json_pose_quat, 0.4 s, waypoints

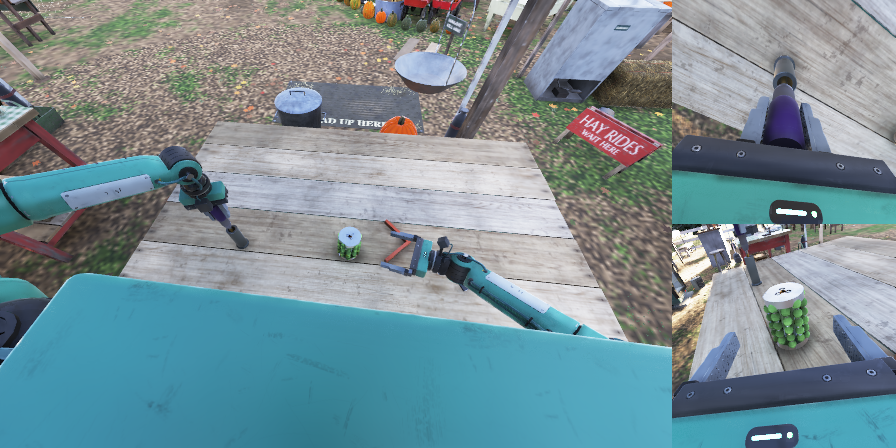R 457 -125 128, 26 95 -17, 96 -27 0, 108. L 474 423 202, 0 0 -100, 35 -94 0, 34. Base. Camera 123 10 790, 52 6 -85, 12 -99 0
{"right": {"position": [0.457, -0.125, 0.128], "rotation": [0.390, -0.611, -0.462, -0.511], "gripper": 0.108}, "left": {"position": [0.474, 0.423, 0.202], "rotation": [0.001, 0.984, 0.180, 0.001], "gripper": 0.034}, "base": [0.000, 0.000, 0.000]}

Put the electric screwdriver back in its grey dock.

{"right": {"position": [0.457, -0.126, 0.127], "rotation": [0.391, -0.611, -0.461, -0.511]}, "left": {"position": [0.475, 0.423, 0.177], "rotation": [0.000, 0.984, 0.180, 0.001], "gripper": 0.024}}
